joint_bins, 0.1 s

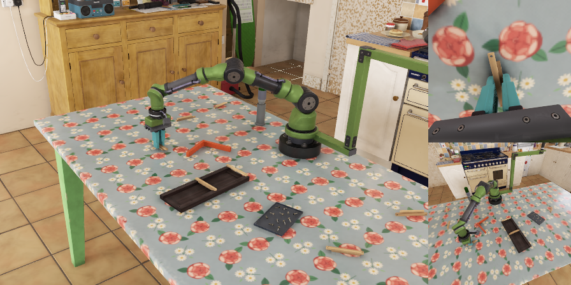R joints 24 62 -24 57 1 77 18, 470 -327 18, 0 0 -100, 100 8 0, 14. Camera 1245 1129 814, -53 -73 -43, -82 58 2

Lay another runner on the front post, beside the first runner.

126 122 130 133 125 128 119 25
